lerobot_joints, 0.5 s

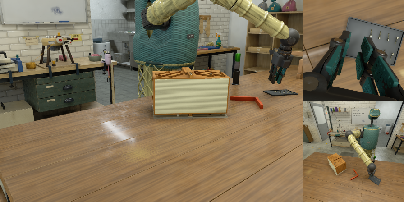R joints 107 8 49 78 -40 -63 74, 770 94 88, -29 15 -94, 48 88 0, 21. Torso joints 618. Base. Camera 1552 -1231 387, -79 54 -29, 56 83 -1
{"j1.pos": 107.5, "j2.pos": 8.3, "j3.pos": 49.4, "j4.pos": 78.4, "j5.pos": -40.3, "j6.pos": -63.0, "j7.pos": 73.6, "grip.pos": 19, "t1.pos": 618.0, "forward.pos": 0.0, "left.pos": 0.0, "turn_left.pos": 0.0}

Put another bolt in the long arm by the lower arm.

{"j1.pos": 105.9, "j2.pos": 2.0, "j3.pos": 47.4, "j4.pos": 77.0, "j5.pos": -45.8, "j6.pos": -57.6, "j7.pos": 76.8, "grip.pos": 19, "t1.pos": 619.1, "forward.pos": 0.0, "left.pos": 0.0, "turn_left.pos": 0.0}
